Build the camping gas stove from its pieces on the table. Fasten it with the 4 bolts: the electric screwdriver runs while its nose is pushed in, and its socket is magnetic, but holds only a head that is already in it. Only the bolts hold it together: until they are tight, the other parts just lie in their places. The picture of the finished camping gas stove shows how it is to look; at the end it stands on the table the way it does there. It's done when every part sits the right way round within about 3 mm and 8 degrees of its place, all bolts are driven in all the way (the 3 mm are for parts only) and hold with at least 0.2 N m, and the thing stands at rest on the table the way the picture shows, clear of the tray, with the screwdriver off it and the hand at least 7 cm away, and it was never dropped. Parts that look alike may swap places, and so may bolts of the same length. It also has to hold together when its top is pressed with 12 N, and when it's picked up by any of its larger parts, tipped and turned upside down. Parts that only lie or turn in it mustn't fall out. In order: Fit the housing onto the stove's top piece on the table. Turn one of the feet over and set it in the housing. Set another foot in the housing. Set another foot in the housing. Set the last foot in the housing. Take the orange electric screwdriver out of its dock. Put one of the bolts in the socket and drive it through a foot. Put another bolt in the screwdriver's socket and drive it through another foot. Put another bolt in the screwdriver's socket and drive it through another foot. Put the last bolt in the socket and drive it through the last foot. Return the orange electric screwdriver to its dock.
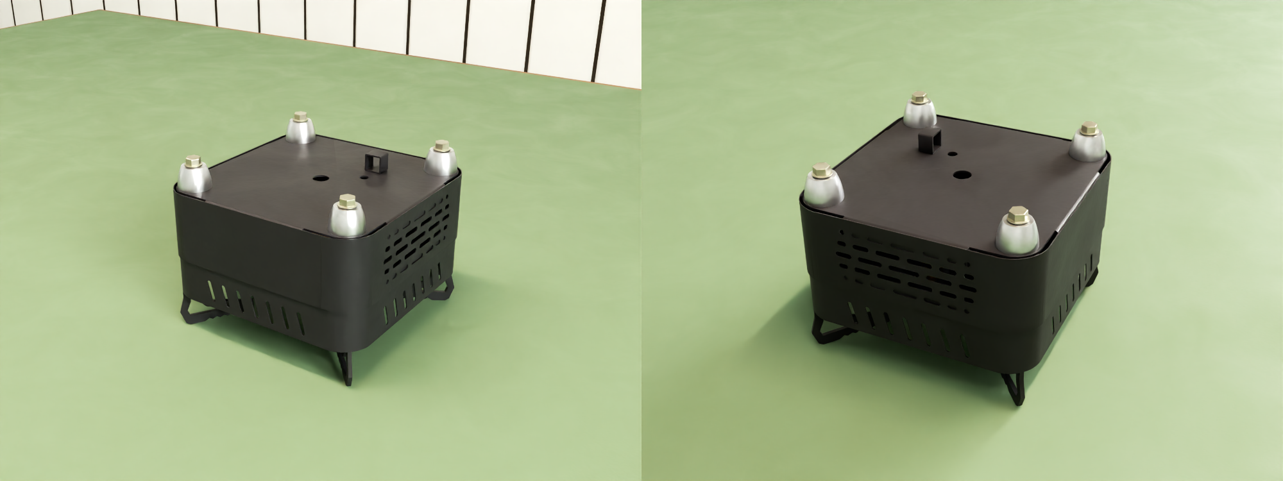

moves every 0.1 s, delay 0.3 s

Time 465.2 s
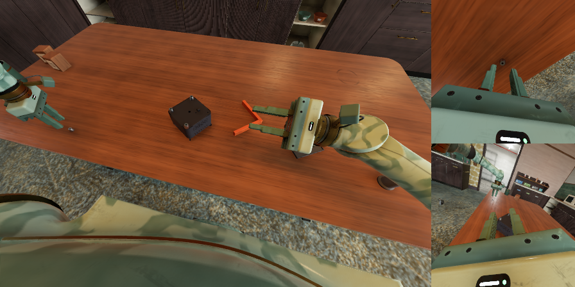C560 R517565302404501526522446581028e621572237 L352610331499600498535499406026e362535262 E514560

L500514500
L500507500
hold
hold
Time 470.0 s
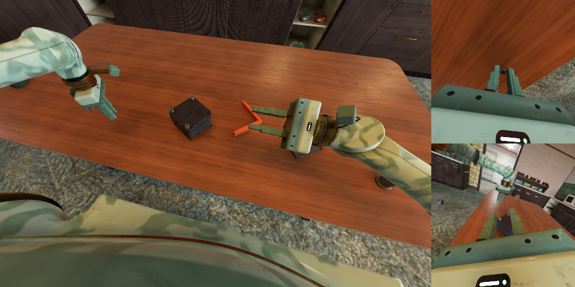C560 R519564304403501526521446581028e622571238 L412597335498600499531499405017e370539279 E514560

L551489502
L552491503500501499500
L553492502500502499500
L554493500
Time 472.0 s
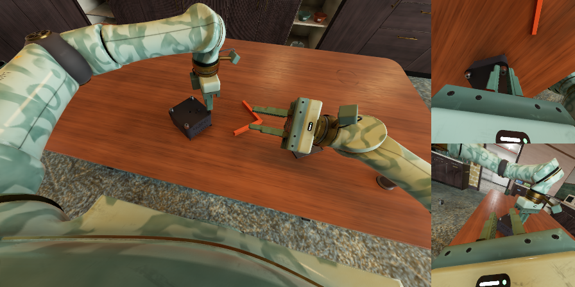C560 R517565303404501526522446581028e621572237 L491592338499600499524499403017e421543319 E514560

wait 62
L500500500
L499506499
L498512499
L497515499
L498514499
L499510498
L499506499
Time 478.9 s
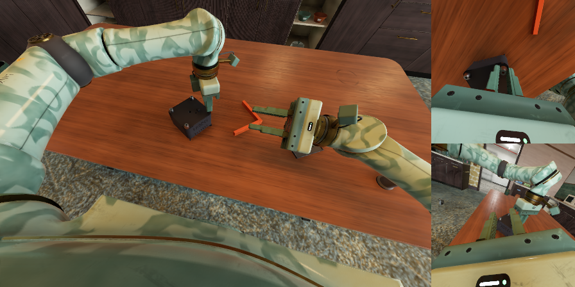C560 R517565303404501526522446581028e620572237 L490596338499600499524499403017e420545318 E514560

hold
hold
hold
hold
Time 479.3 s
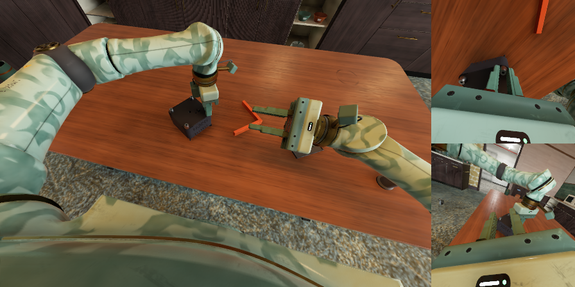C560 R517565302404501526522446581028e620572237 L490599337499600499524499403017e420547318 E514560

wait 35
L500501499500500500514
L500501499500500500510
hold
L500499500
hold
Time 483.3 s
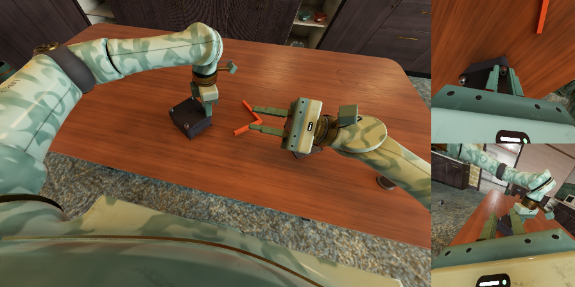C560 R517565303404501526522446581028e620572237 L490600337499600499524499403031e420548318 E514560

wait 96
R504500498 L500494499
R511501496 L501486499
R522501494499500498503 L507477495500502500503
R534499493497500494500 L516470488500504500500
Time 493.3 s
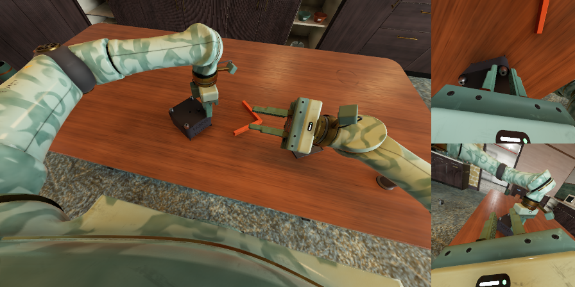C560 R518566302404501526521446582028e621572236 L490599337499600499524499403027e420547318 E514560

R544498493493500488494 L528468482500507500504
R550497494489500481500 L538472478500509500500
R553497495486501477495 L542477476500510500504
R554497496486503475500 L542479475500510500500
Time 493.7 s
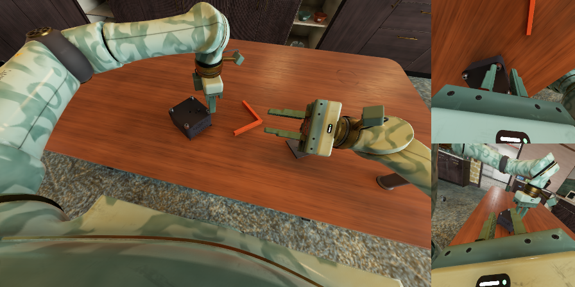C560 R528566300404508526519447583031e625568230 L494589334499600499520499402035e423542319 E514560

R554497496486503474500 L542479474500509500504
R556496495486504473500 L543479473500510500500
R556495495486505473496 L544479474500510500505e544488493
R556496495486506473500 L543478475500510499500
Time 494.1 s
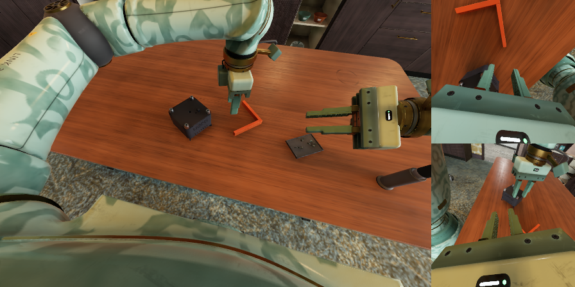C560 R553565298415547523504462592023e632547221 L514579323498600499504499400042e442531320 E514560

R556495495487506472500 L542478475499510499504
R556494495488507472500 L541479475500510500500
R556493495488507472496 L540479475500510500503
R557492494489508472500 L538479477500509499500
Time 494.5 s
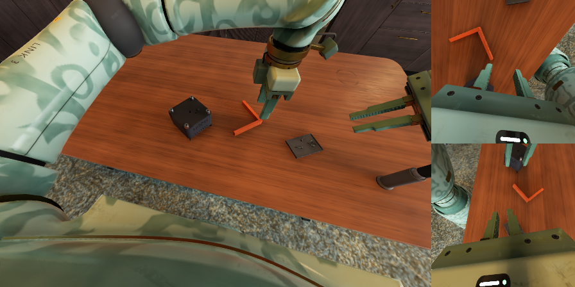C560 R574563296437576518501478598019e633541221 L530571314498600499492499400052e456527318 E514560

R555491495490508472500 L531483481500507499500
R552491495491507474500 L522488486500505499500
R544492496493506478500 L512492491500504499500
R532494497496505483500
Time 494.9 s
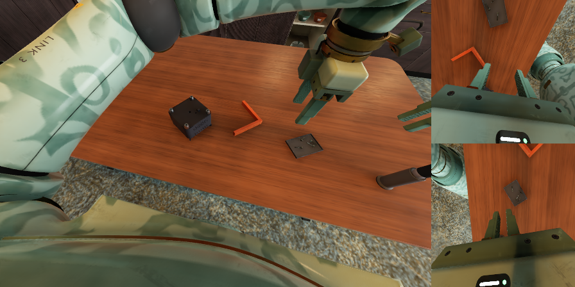C560 R600560294477597508507494600015e632533225 L548562303497600499477498403054e477520308 E514560

R518496498497503489503 L501499499501500499505
R508498499
R502499500500500498495 L500500500500500500497
hold
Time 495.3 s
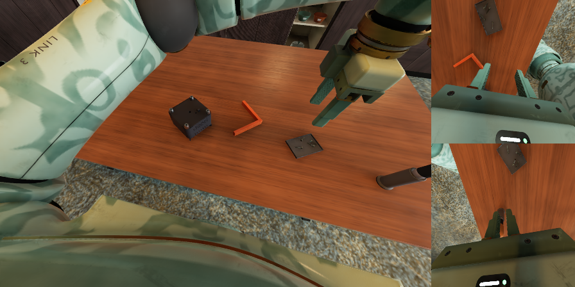C560 R614558292500600501513499599017e632528226 L551560301498600499474499403059e480519306 E514560

hold
hold
hold
hold
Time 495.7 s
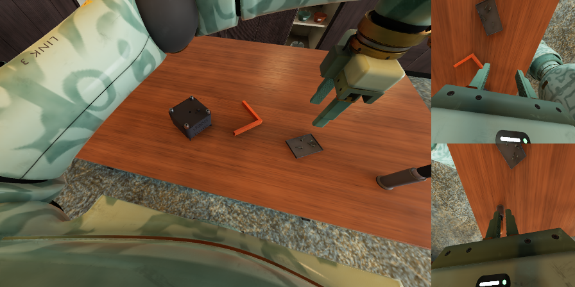C560 R615558292502600501513498599012e632528226 L551560301498600499474499404056e480519306 E514560

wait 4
B500499500
B500494500
B500487500
B500480500
B500473500
B500467500
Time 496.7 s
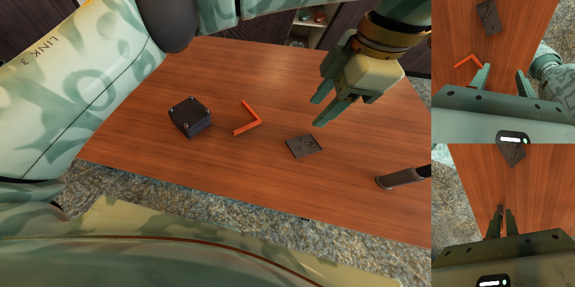C560 R617558292502600501513498599012e634528226 L553560301498600499474499403056e482519305 E514560

B500461499
B500456499
B500452500
B500448500
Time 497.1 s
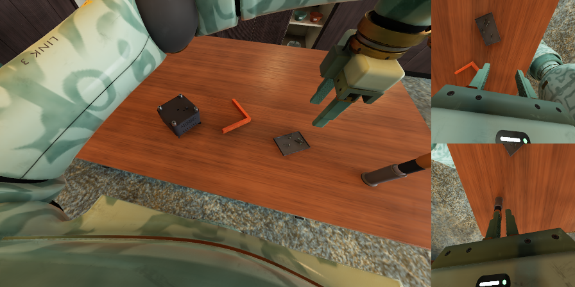C560 R621556293502600501513498599012e635526227 L557558302498600499473499404056e484517307 E514560

B500446499
B500444499
B500443500
B500444500
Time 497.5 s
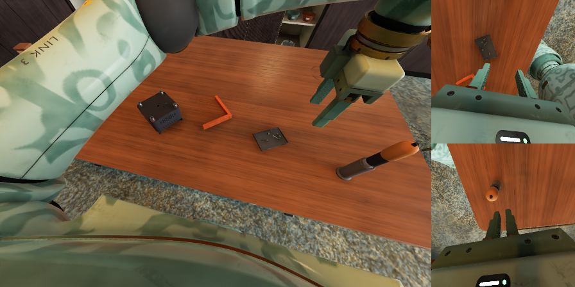C560 R625553295502600501513498599012e642523229 L561555304498600499474499404056e491514308 E514560

B500446499
B500448499
B500451500
B500455500
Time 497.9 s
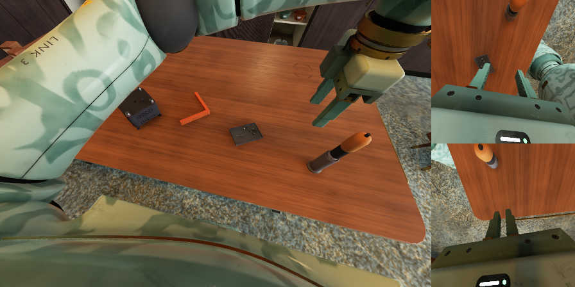C560 R619556291502600501515498599012e631526225 L555558301498600499472499404056e481517308 E514560

B500460500
B500466499
B500473499
B500480500
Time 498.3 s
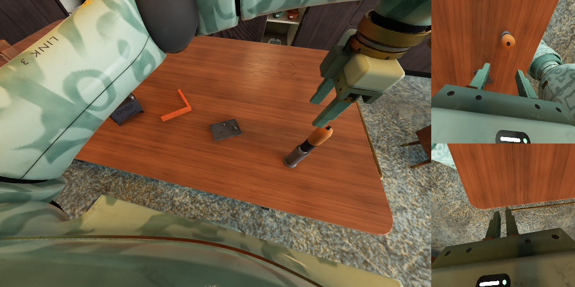C561 R621558293502600501513498599012e637528227 L557560302498600499473499404056e486519307 E514560

L498499500 B500487500
hold
hold
hold
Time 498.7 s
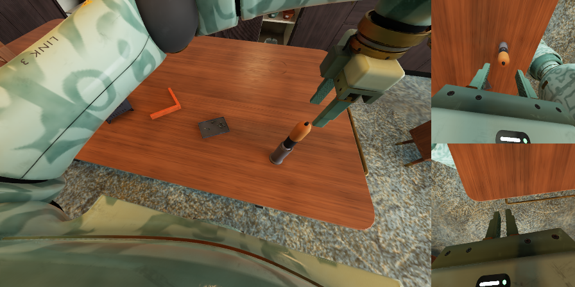C560 R620555296502600501514498599012e636525230 L556556305498600499473499404056e486515310 E514560

hold
hold
hold
hold
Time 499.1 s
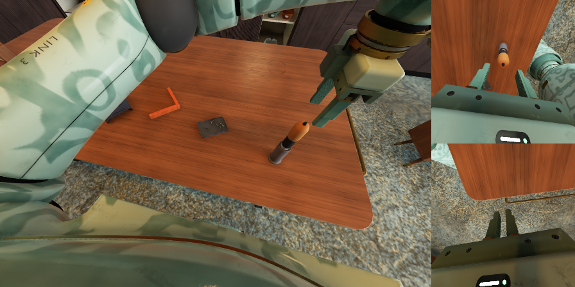C560 R619555296502600501514498599012e636525230 L556556306498600499473499404056e485515311 E514560

hold
hold
hold
hold
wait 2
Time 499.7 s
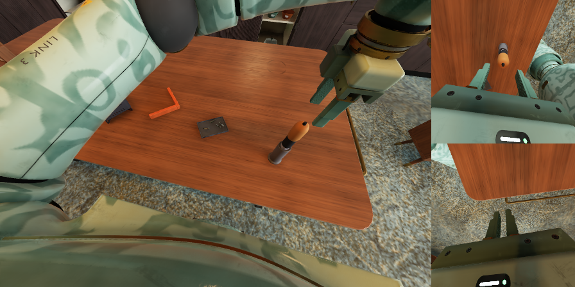C560 R619555296502600501514498599012e636525230 L555556306498600499473499404056e485515311 E514560

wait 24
L499506499
L498515499
L497526500
L497536500
L497540500
L499540499500500500495
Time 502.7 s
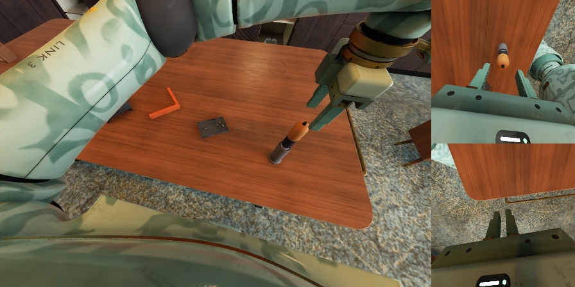C560 R619555296502600501514498599012e636525230 L555562306498600499473499404056e484519312 E514560

L500535499
L500529499500500500493
L500521499
L501514498
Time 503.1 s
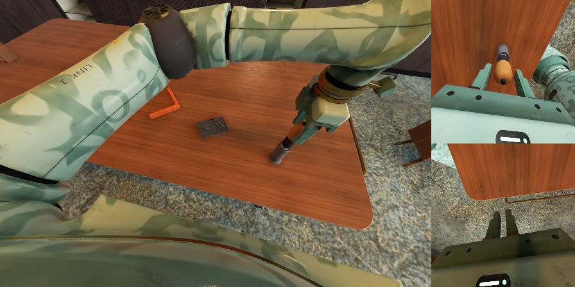C560 R619555296502600501514498599012e636525230 L554579305498600499473499404051e483530314 E514560

L501506499
L500502500
hold
L499499499500500500460
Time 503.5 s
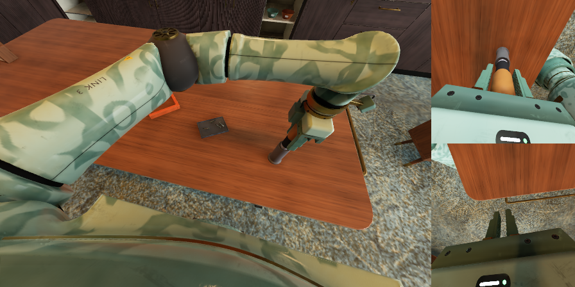C560 R619555296502600501514498599012e636525230 L555586305498600499473499404044e483535314 E514560

L500499499500500500460
L500499499500500500464
hold
hold
